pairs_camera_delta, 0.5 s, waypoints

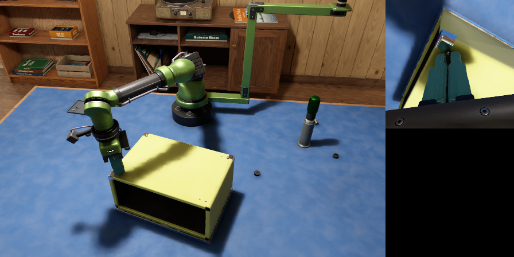R -208 111 927, 9 77 63, -27 -59 76, 6. Camera 814, -1 -79 -61

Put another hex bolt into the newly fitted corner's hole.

position x=+0 y=-1 z=-1 rotation rx=-0.2 ry=-0.4 rz=-0.3 grip=+15
